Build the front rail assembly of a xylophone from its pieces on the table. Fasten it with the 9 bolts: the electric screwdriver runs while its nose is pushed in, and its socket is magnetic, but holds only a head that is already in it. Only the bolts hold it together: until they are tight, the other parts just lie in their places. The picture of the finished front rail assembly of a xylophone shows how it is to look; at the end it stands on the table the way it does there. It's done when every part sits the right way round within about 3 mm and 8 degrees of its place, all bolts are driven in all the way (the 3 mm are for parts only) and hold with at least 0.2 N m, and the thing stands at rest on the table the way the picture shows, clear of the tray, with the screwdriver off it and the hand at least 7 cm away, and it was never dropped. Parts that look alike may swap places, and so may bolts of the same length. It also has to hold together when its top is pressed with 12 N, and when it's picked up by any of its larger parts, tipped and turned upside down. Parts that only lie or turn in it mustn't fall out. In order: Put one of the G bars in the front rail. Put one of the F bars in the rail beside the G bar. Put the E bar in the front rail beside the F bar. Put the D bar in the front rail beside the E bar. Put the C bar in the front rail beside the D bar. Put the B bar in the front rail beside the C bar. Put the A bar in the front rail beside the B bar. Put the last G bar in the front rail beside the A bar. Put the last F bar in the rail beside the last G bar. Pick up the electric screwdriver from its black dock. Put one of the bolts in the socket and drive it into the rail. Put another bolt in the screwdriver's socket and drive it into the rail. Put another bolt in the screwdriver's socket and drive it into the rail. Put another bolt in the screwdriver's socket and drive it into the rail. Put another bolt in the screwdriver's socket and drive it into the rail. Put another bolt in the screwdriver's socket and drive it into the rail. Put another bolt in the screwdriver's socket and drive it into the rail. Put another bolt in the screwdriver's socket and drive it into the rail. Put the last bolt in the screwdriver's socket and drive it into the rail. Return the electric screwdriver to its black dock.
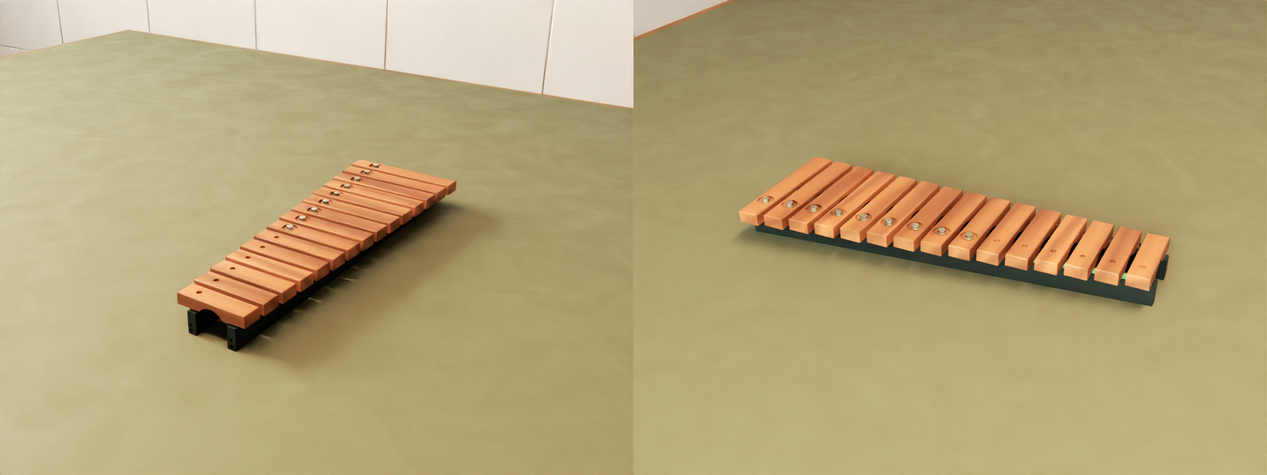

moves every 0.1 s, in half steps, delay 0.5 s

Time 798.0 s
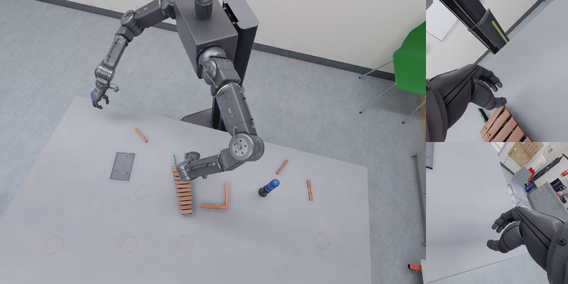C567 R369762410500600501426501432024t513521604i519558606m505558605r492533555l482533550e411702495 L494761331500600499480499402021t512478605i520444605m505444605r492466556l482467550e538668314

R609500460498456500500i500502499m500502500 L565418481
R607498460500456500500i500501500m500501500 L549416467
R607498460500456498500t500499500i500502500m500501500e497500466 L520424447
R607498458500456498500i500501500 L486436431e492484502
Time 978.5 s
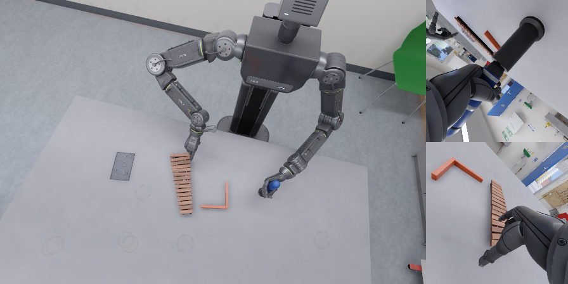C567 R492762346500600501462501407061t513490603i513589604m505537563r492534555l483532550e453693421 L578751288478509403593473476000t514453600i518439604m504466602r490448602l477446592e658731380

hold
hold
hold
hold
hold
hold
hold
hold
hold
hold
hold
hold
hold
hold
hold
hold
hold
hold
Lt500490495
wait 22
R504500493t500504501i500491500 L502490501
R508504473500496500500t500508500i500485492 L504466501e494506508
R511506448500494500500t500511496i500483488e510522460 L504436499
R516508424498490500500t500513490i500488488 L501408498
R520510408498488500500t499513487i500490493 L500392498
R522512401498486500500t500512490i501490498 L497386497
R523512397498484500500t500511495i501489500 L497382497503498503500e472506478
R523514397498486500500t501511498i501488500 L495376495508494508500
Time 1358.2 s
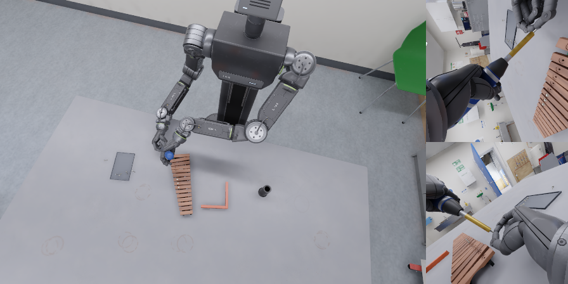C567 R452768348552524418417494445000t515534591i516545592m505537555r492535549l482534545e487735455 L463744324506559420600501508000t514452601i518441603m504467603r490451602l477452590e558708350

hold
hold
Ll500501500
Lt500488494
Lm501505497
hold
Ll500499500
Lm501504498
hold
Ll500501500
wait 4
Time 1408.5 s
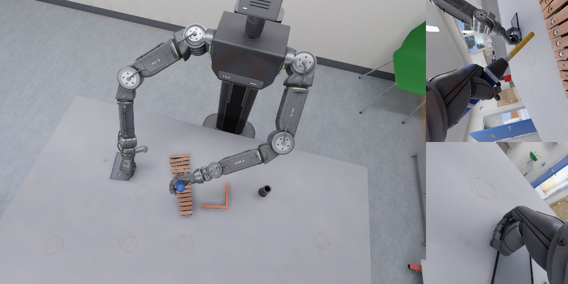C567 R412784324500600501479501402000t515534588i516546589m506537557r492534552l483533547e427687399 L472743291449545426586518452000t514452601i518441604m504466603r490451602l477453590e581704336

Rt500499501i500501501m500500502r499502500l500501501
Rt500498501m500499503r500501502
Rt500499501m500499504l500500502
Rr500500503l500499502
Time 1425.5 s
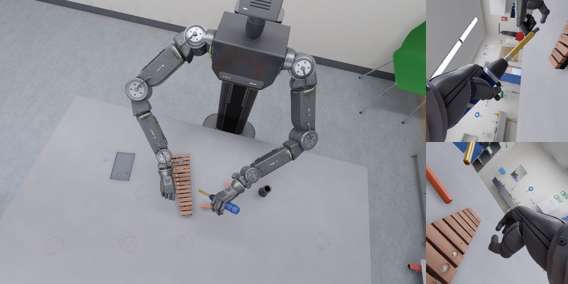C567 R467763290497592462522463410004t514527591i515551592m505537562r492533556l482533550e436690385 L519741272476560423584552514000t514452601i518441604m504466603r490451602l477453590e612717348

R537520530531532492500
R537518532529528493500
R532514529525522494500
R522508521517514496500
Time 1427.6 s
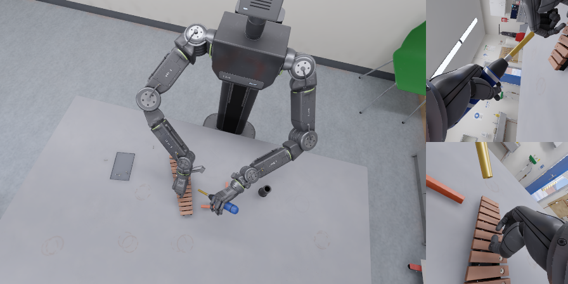C567 R479771299500600501470501405004t514527591i515551592m505537562r492533556l482533550e447686371 L517741272475560424584552513000t514452601i518441604m504466603r490451602l477453590e612717348

B494513425
B494513424
B494513425
B494511429
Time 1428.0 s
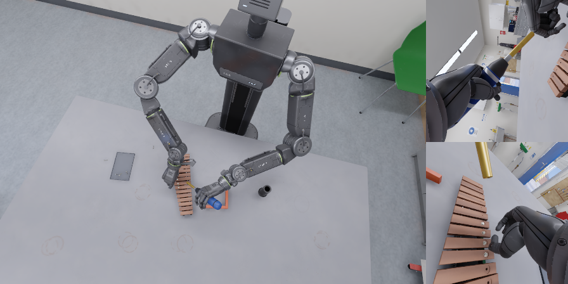C567 R465771311500600501456501410004t514527591i515551592m505537562r492533556l482533550e444686385 L499741279464560428585552501000t514452601i518441604m504466603r490451602l477453590e604717341

B495510436
B495509445
B496508456
B497505469
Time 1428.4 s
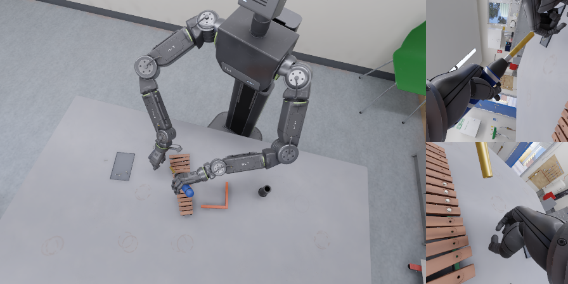C567 R446771334500600501437501422004t514527591i515551592m505537562r492533556l482533550e443686410 L472741295449560438583552482000t514452601i518441604m504466603r490451602l477453590e589717332

B499503483
hold
hold
hold
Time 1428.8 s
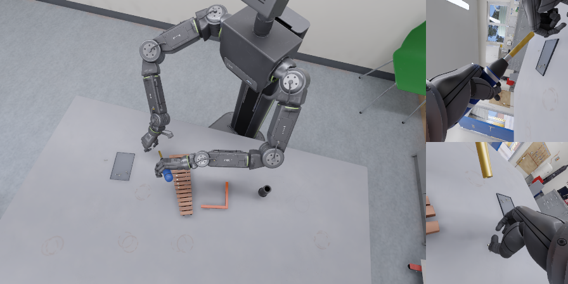C567 R435771355500600501424501435004t514527591i515551592m505537562r492533556l482533550e446686432 L454741312439560448579552467000t514452601i518441604m504466603r490451602l477453590e575717327

hold
hold
hold
hold
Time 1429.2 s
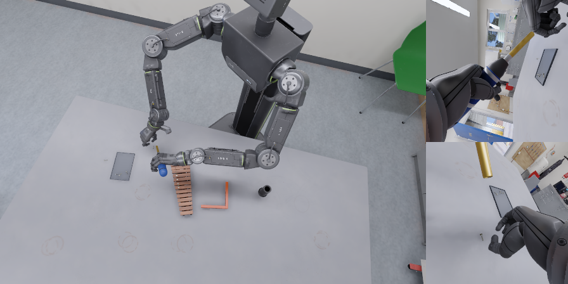C567 R433771360500600501422501438004t514527591i515551592m505537562r492533556l482533550e447686438 L450741316437560451577552464000t514452601i518441604m504466603r490451602l477453590e570717326

hold
hold
hold
hold
hold
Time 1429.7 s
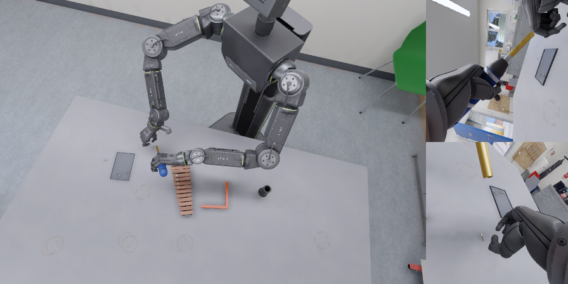C567 R433771360500600501422501438004t514527591i515551592m505537562r492533556l482533550e447686438 L450741316437560451577552464000t514452601i518441604m504466603r490451602l477453590e570717326

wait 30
R504506499
R505522497
R507540496
R509552494500498500500
R507552496
R506544499
R502530501
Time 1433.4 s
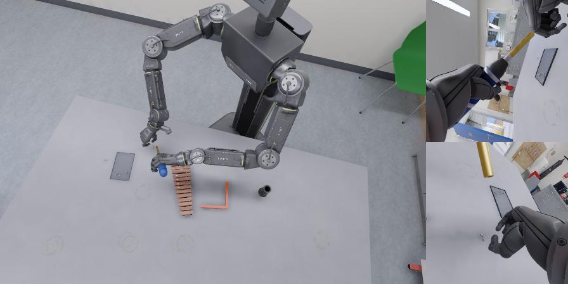C567 R433772360500600501422501438004t514527591i515551592m505537562r492533556l482533550e447686438 L450741316437560451577552464000t514452601i518441604m504466603r490451602l477453590e570717326

hold
hold
hold
hold
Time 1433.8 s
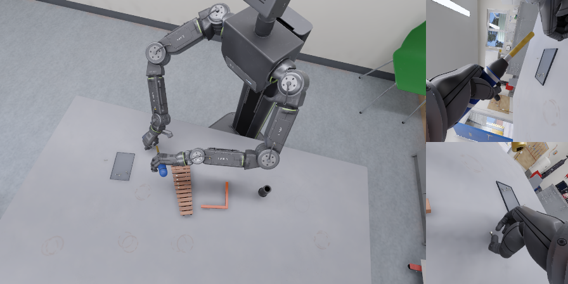C567 R434781359501600501422501437004t514527591i515551592m505537562r492533556l482533550e450692435 L450741316437560451577552464000t514452601i518441604m504466603r490451602l477453590e570717326

Rt500502499i500499500
Rt501505498i501496499m500499499r500501498l500500499
Rt501508497i501494497m500500497r500500497l501500498
Rt501507497i501494497
Rt500503499i500497499m500500497r500500498l501500498
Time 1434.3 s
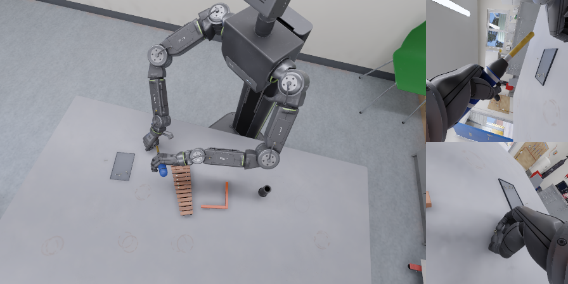C567 R434783358500600501422501437004t514527591i515551591m505537562r492533556l482533550e452694434 L450741316437560451577552464000t514452601i518441604m504466603r490451602l477453590e570717326

Rt500501500m500500497r500500498l500500498
Rt500502500i500497500r500500498
Rt500503499i500496499m500500497r500500498l500500498
Rt500503499r500500498
Rt500502500i500498500m500500498r500500498l500501498
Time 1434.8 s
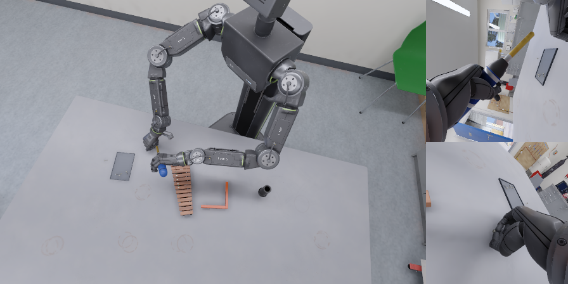C567 R434784358501600501422501437000t515533588i516546589m505537559r492534553l483533548e452694434 L450741316437560451577552464000t514452601i518441604m504466603r490451602l477453590e570717326

Rt500501501i500499500r500501498
Rt500500501r499501499l500501500
Rt500499501i500501500m500500502r499501501
Rm500500503r500500502l500500502
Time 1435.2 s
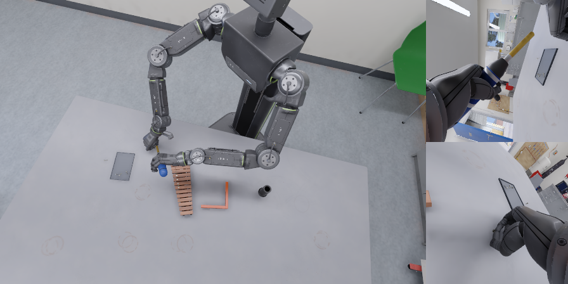C567 R434784358500600501422501437000t515534589i516545590m505537556r492534551l482533546e452694434 L450741316437560451577552464000t514452601i518441604m504466603r490451602l477453590e570717326

Rm500500504r500500503l500500502
Ri500500501m500500503r500500503l500499503
Ri500501501m500500503
Rr500500502
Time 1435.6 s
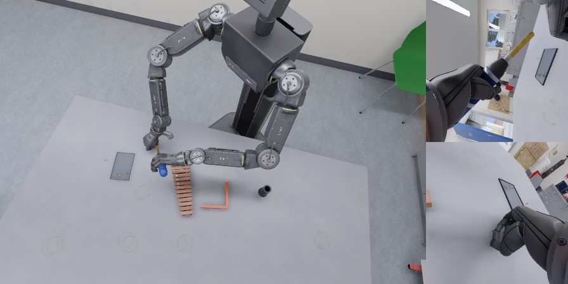C567 R434783358500600501422501437000t515534590i516545591m505537555r492534549l482534544e452694434 L450741316437560451577552464000t514452601i518441604m504466603r490451602l477453590e570717326

Rt500499500m500500502l500500501
R502500501t500502499i500499500m500500501
Ri500498500m500500498r500500498l500501499
Rt500503499l501500498
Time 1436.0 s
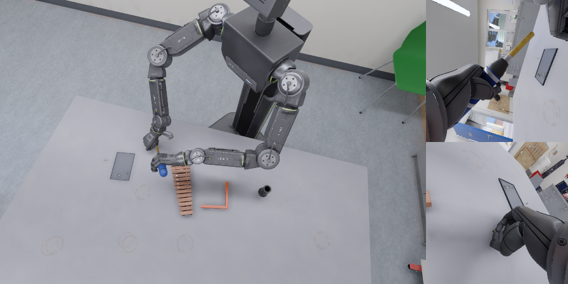C567 R434783359500600501422501437000t515533590i516546590m505537558r492534552l482534547e452694434 L450741316437560451577552464000t514452601i518441604m504466603r490451602l477453590e570717326

Ri500498499m500500497
Rm500500497r500500498l500500498
Ri500497499
Rm500500498r500501498
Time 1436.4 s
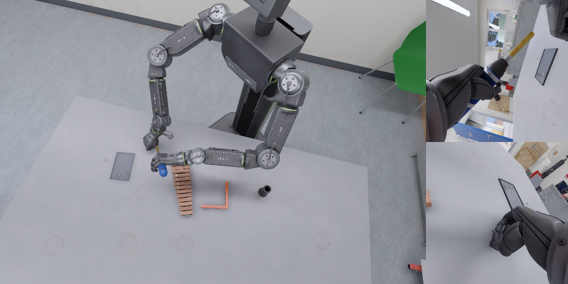C567 R434783359500600501422501437000t515533590i516546591m505537560r492534554l482533548e452694434 L450741316437560451577552464000t514452601i518441604m504466603r490451602l477453590e570717326

Rl500501499
hold
hold
hold
